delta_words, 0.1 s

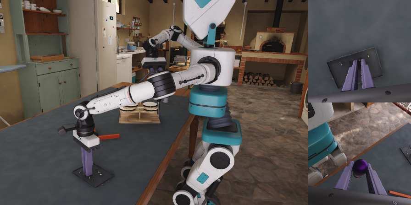R 41 267 1163, 25 80 -55, -91 0 -42, 35. L -246 536 778, 0 100 0, -68 0 73, 9. Base. Camera 1311, 1 29 96, 100 -4 0

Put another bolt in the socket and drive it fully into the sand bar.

R up 1 close 10 L down 1 tipaway 0 open 3 B500500500
